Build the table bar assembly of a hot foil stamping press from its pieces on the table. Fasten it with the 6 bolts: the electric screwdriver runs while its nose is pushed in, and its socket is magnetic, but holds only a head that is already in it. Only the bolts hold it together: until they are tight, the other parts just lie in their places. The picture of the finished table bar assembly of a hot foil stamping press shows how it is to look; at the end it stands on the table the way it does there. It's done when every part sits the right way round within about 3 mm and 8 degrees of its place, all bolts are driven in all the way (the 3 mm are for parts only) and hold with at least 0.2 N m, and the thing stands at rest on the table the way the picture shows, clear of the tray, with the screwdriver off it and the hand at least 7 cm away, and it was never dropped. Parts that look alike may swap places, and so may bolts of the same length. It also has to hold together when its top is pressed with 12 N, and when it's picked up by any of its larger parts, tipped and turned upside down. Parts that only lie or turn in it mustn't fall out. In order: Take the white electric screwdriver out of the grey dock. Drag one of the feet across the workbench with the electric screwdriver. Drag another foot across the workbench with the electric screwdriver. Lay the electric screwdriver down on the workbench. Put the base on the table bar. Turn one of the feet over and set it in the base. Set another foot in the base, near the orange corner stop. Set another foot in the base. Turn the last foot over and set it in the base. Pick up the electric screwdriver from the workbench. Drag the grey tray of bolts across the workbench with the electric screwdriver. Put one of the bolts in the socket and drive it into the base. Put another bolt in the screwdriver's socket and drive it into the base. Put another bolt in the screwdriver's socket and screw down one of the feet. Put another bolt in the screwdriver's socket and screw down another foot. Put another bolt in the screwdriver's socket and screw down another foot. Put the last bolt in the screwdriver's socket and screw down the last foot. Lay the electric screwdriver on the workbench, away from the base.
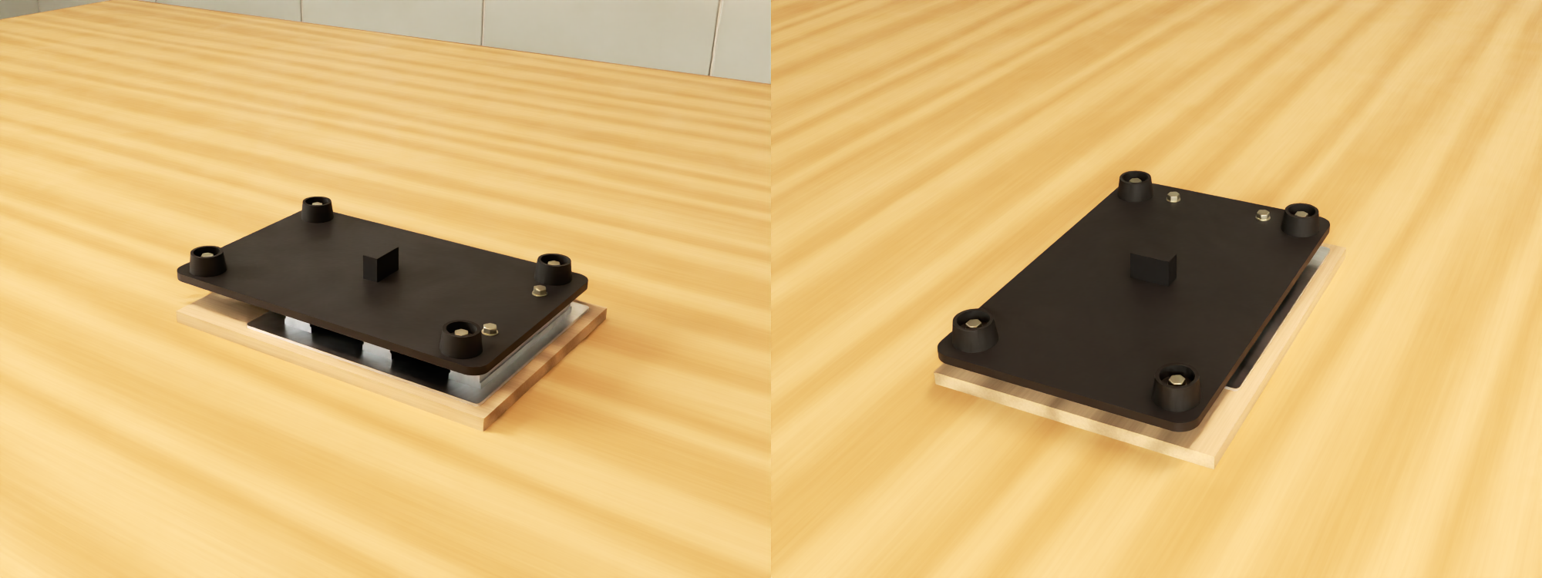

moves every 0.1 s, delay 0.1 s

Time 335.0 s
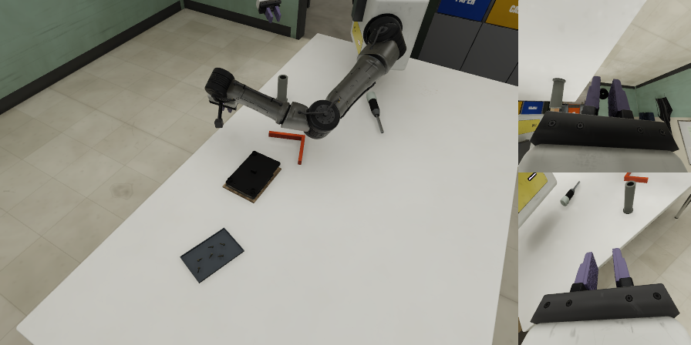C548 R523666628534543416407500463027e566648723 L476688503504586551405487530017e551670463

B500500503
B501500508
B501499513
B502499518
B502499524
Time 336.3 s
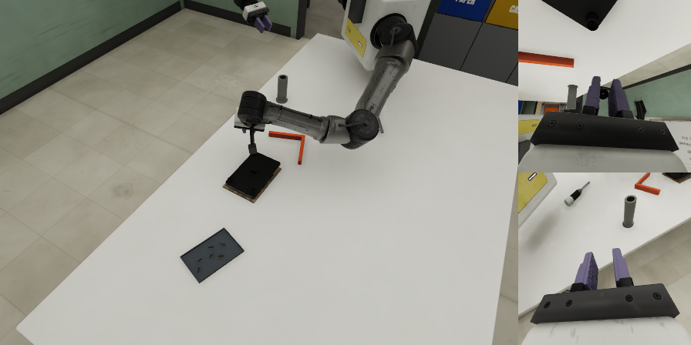C548 R511666602555543428420500439027e526648703 L499688469491586550401487504017e584670449

B507493565
B508492568
B508491571
B507490574
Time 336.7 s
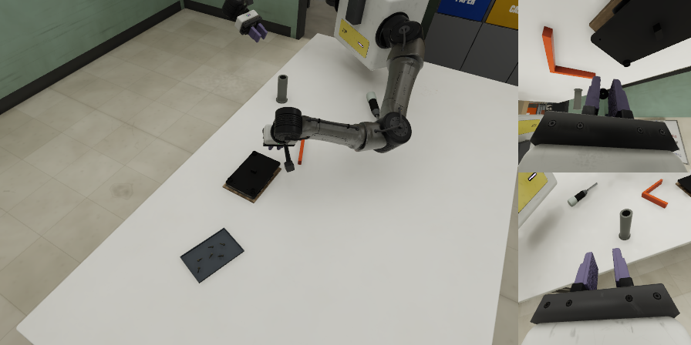C548 R507666582568543440434500425027e500648684 L521688450481586547402487484017e609670447

B507489577
B507488579
B507486581
B507485583
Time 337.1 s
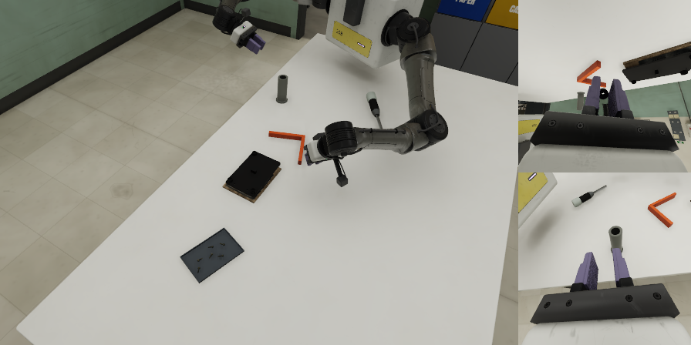C548 R507666560580543458453500412027e477648657 L552688435471586541408487462017e638670453

B506484584
B504484585
B504483587
B503483588
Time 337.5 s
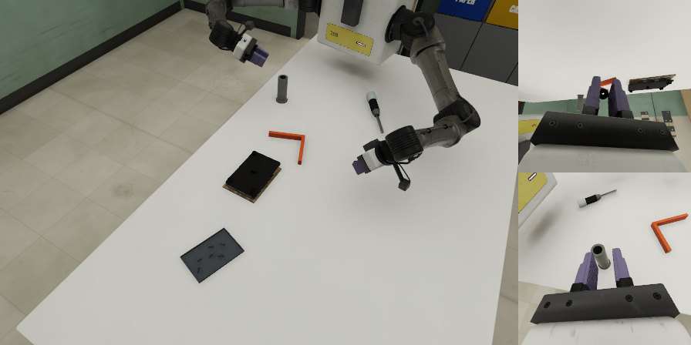C548 R514666536589543482480500402027e459648625 L592688428460586531423487438017e667670468

B501482588
B500482587
B500482587
B499483586
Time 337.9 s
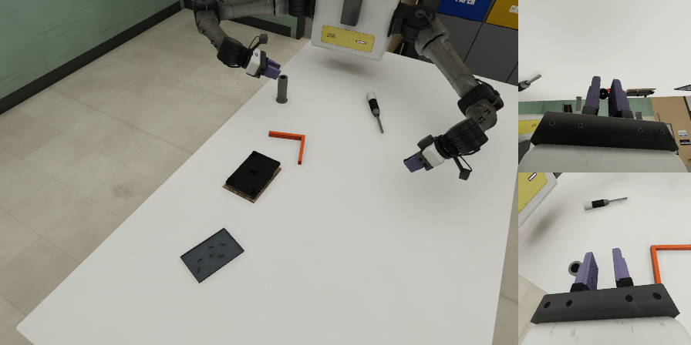C548 R525666520590543503503500400027e450648590 L626688433454586521439487422017e692670492

B497484585
B496485584
B496485582
B495486580
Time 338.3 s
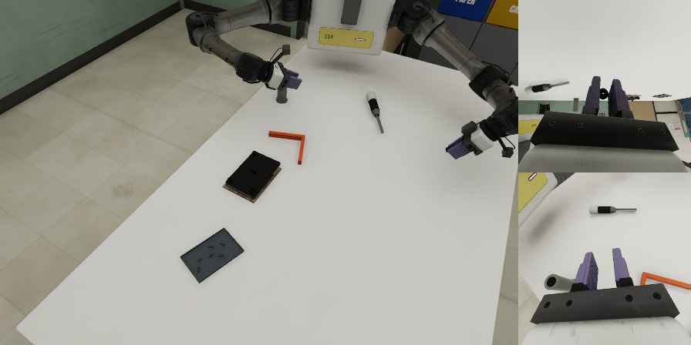C548 R542666508587543525528500404027e452648556 L662688449450586509461487409017e711670523

B494488578
B494489576
B494490573
B494491569
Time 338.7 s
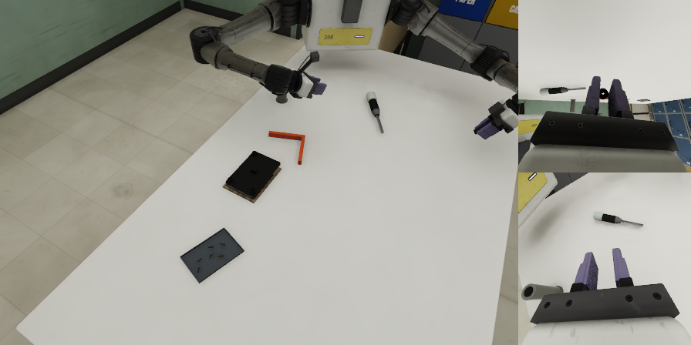C548 R561666501579543545550500413027e463648529 L691688472449586497483487402017e722670555

B494492566
B494493562
B494494559
B494495555
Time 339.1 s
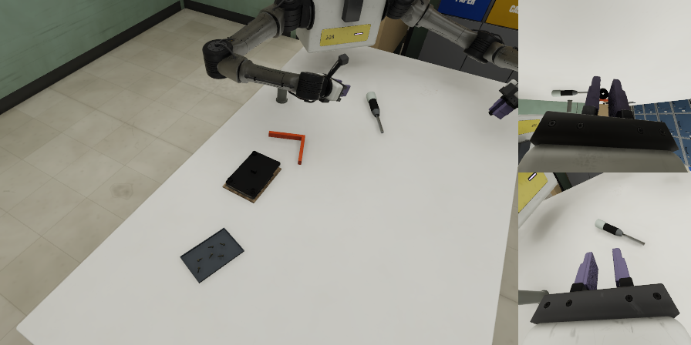C548 R579666500568543559565500424027e476648509 L712688496451586488502487401017e726670583

B495496550
B496496546
B497497541
B497498536
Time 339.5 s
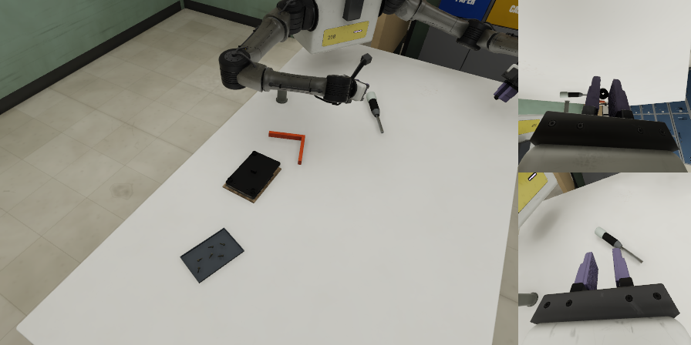C548 R593666502559543569576500435027e490648496 L725688517453586480517487402017e727670604

B497498531
B497498527
B498499522
B499500516
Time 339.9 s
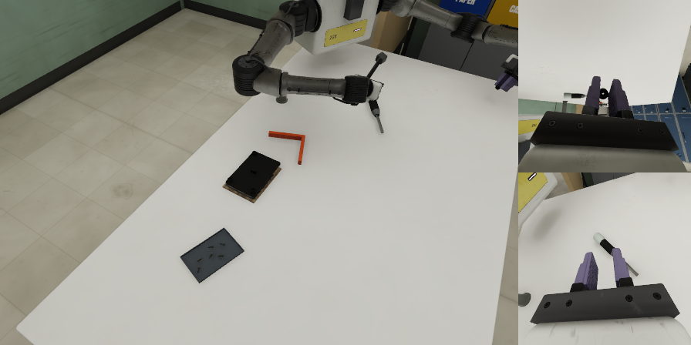C548 R601666504553543574581500442027e498648489 L732688531455586476526487404017e726670617

B499500510
B500499505
hold
hold
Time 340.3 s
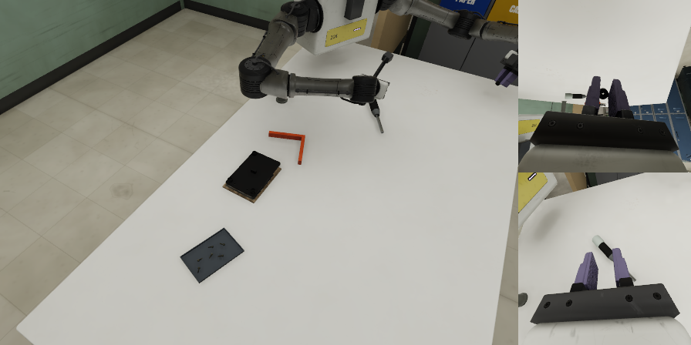C548 R604666504551543575583500444027e501648487 L734688535456586475528487405017e725670620

hold
hold
hold
hold
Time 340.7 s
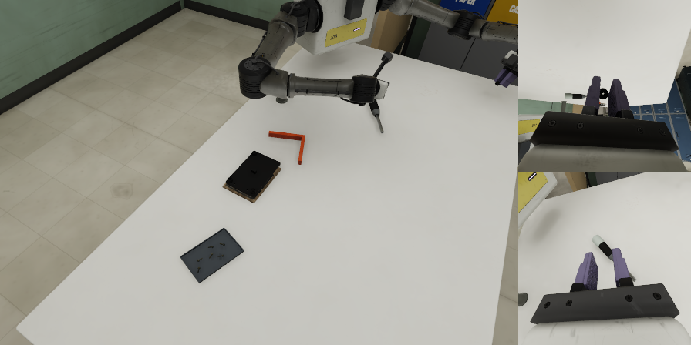C548 R604666505551543575583500444027e501648488 L734688535456586475528487405017e726670619

hold
hold
hold
hold
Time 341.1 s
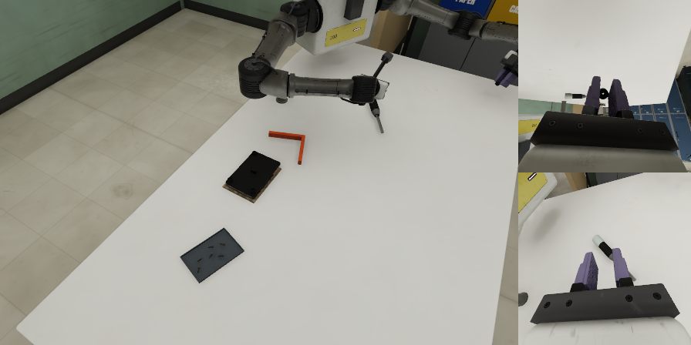C548 R604666504551543575583500444027e501648488 L734688535456586475528487405017e726670619

hold
hold
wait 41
L500499500
R501500498501501502500 L497496501500499499500
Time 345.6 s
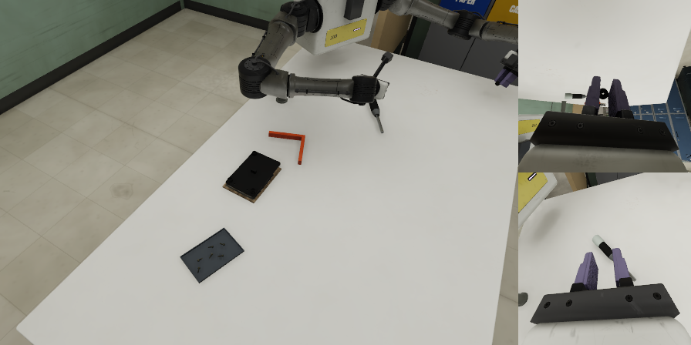C548 R604666504551543575583500444027e501648488 L734688535456586475528487405017e726670619

R503499495502503505504 L493492501500497497500
R506499490503505509500 L488484502501493495500
R508499484504507513500 L482477504502490493500
R510498479507510518500 L477470506502488491500
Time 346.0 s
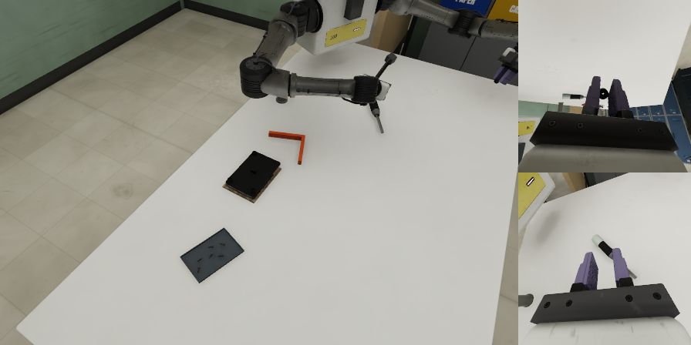C548 R606666501550545574579510440029e503646486 L730683536463589473534486407017e727668623

R512498476509512521497 L473467507501486489500
R513497474510512522500e521485493 L471464508500485489500
R513496473511512522500 L470463507500485490500
R512496473513513522500e522498494 L470463506498486490500
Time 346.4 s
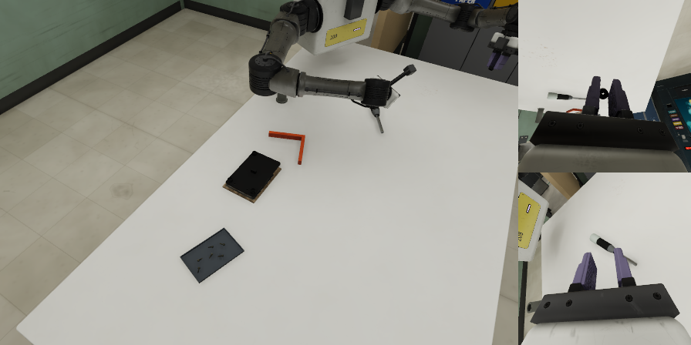C548 R611665491548550572560541431028e512641483 L718668539484593468551480416017e728662626

R512498474514513522500e522510495 L469463505496487490500e504482493
R512498474515513521500e524512495 L471461506494487490500e505472495
R513497473515513519500e526514496 L473460508493488490500e504465497
R514497472516513519500e527514497 L472459507493489491500e502463494
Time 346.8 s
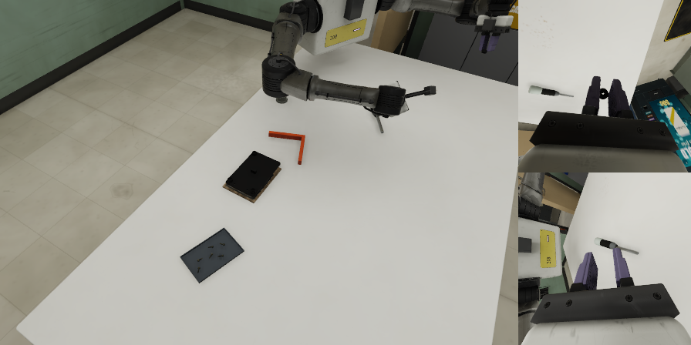C548 R616664479546549574529570435028e523646481 L705652542506592461562466430017e730651624

R514497471517513518500e530514498 L470457505491490492500e501457492
R513498472518513517500e530515499 L470459503489491492500e499458491
R513498476519513516500 L469461502487492492500e496459490
R515502492518511514500e518514501 L464471493486494494500e494463483
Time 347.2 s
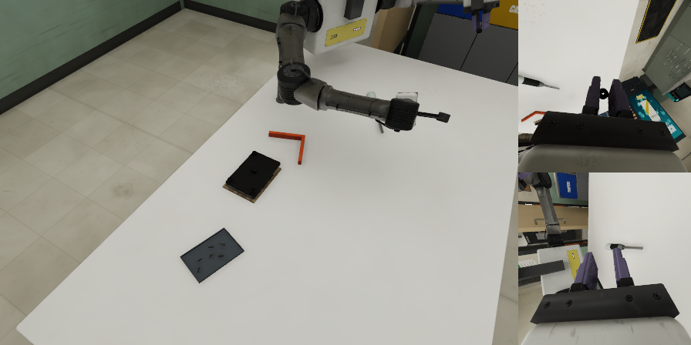C548 R621663466549542577497589454028e535651481 L692634544524583450566448446017e729634620

R515505508515509511500e508520502 L459479483485495495500e490468472
R513508516508506506500e501521503 L459487476484497496500
R512508516 L459491474484499497500
R509506514 L459493472483500498500
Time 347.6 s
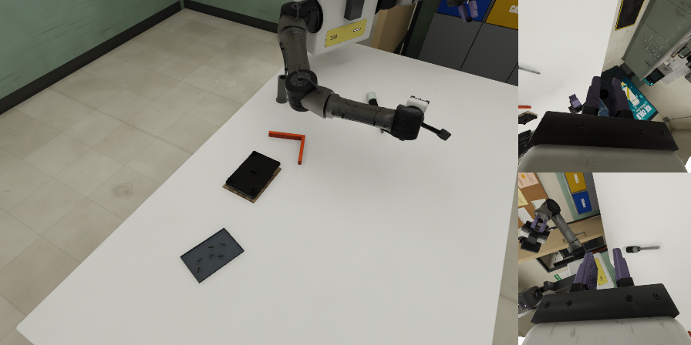C548 R627665469553535578480594471028e537658482 L675626537533568434565433464017e725623606

R507504510 L459495469483501498500
R503502505 L464506467483503499500
R501501502501500500500 L472519466483505501500
L478528467483507502500
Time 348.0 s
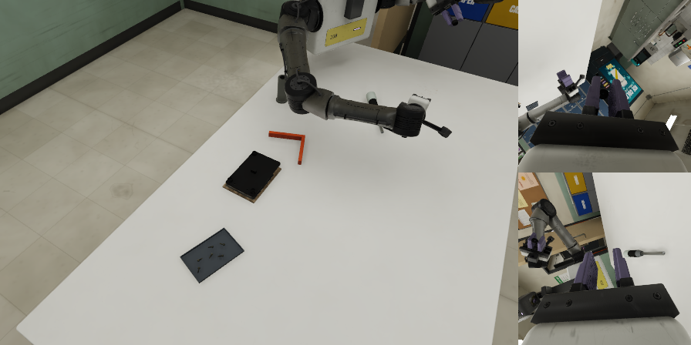C548 R630666473553535578480594471028e537659482 L658628522531546417563425482017e718626589

R500500500 L481532468484508503500
L482533468485510504500
L482533467486511504500
L483534467487511504500
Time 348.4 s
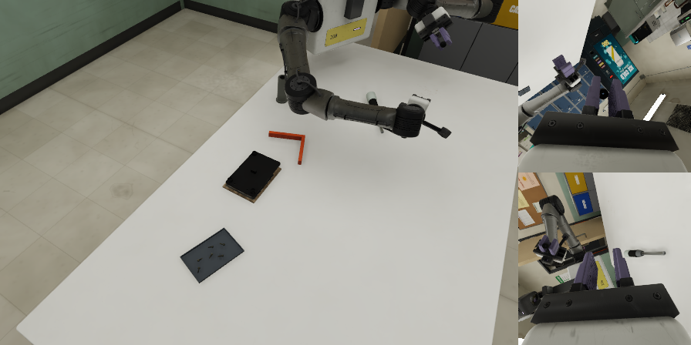C548 R630666473553534578480594472028e538659482 L650639510519530407565425489017e716643583

L483534468487512505500
L483533468488514505500
L484533467490515505500
L484534466491515505500
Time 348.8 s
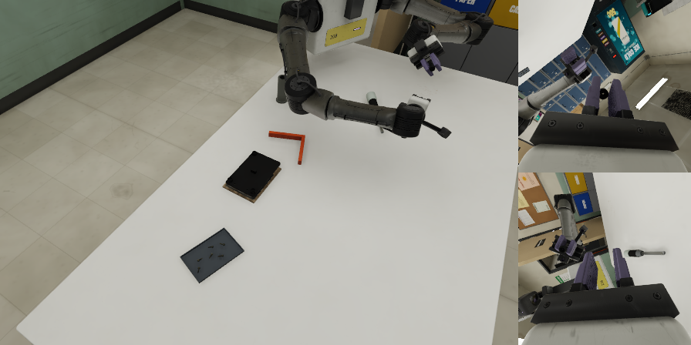C548 R630666473553534578480594472028e538659482 L642653496499513401569428490017e712662582

L483534467492516506500
L484531472493515505500
L487526477494512504500
L492519484496508503500
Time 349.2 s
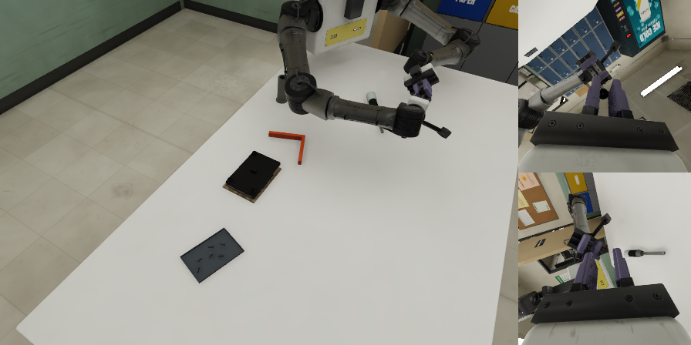C548 R630666473553534578480594472028e538659482 L634666483477501403572432483017e706676581

L497512491498505501500
L500505496
hold
hold
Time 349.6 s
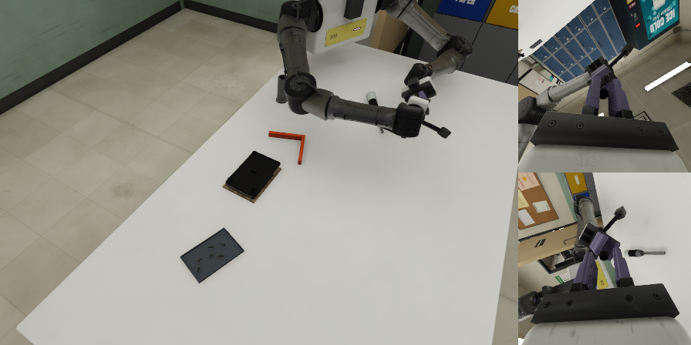C548 R630666473553534578480594472028e538659482 L633670479471498404572433480017e704680580

hold
hold
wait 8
R501500502
R503500504
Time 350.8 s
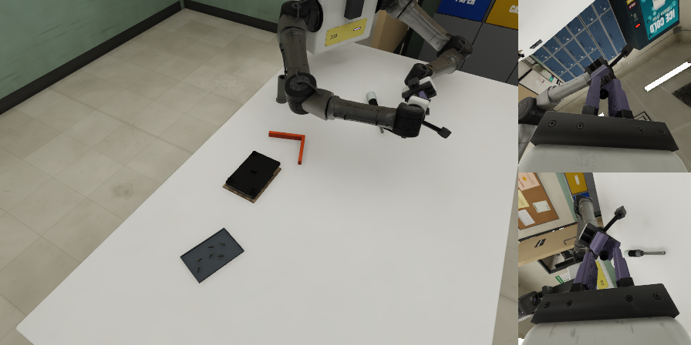C548 R630666473553534578480594472028e537659482 L633670479471498404572433480017e704680580

R505501507
R506503510
R505503510
R504502507
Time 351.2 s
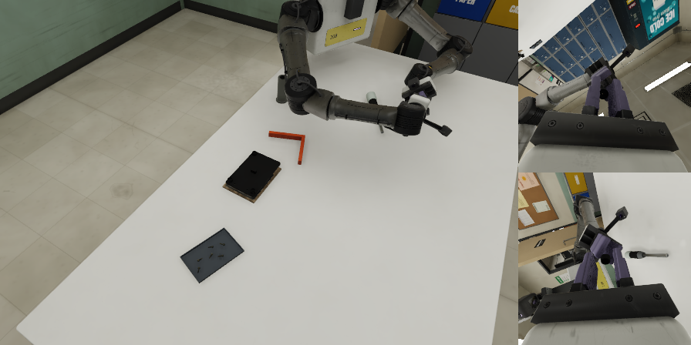C548 R632667476553534578480594472028e538661482 L633670479471498404572433480017e704680580

R503500504
hold
hold
R500500500500500500472
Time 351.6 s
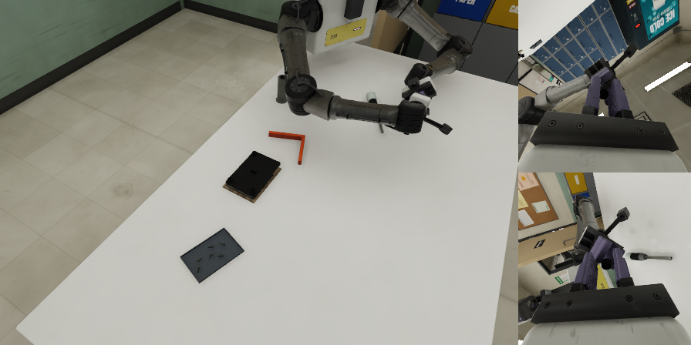C548 R633667478553534578480594472028e538661482 L633670479471498404572433480017e704680580

hold
hold
hold
hold
hold
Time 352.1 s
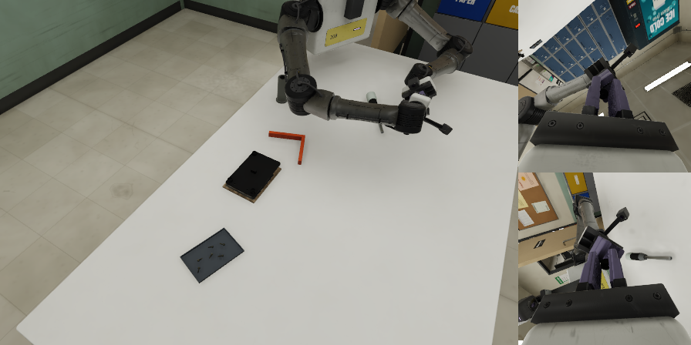C548 R633668478553535578480594472015e538661482 L633670479471498404572433480017e704680580

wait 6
L500501500500500501515
L500501500500500501510
L500501500500500500500
R500499500500500499500
